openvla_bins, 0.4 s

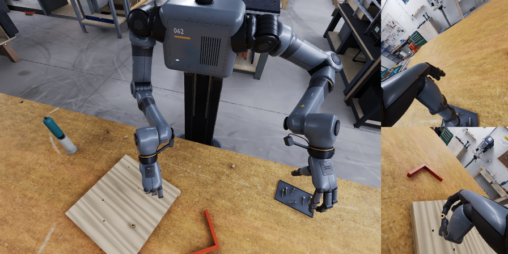R -129 241 728, -6 66 75, 19 74 -64, 0, tips 17 34 107, 25 56 109, 6 45 63, -14 43 56. L 371 204 610, -2 64 77, -19 -75 63, 96, tips 17 13 122, 29 -106 123, 6 -107 125, -18 -107 121. Base. Camera 1542, 2 -65 -76

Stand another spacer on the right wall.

74 151 98 143 183 129 0 128 128 128 128 128 128 128 128 128 128 128 128 128 128 128 128 128 128 255 128 128 128 128 128 128 128 128 128 128 128 128 128 128 128
